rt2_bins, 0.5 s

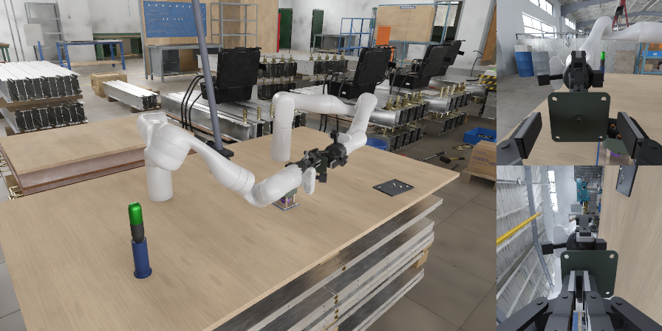R 479 78 173, -21 98 -1, 0 -1 -100, 7. L 470 122 165, 20 -98 0, -98 -20 0, 85. Camera 1218 -855 645, -71 59 -38, 64 77 1

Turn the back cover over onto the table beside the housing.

0 101 134 115 80 101 135 255 127 182 143 128 128 128 1
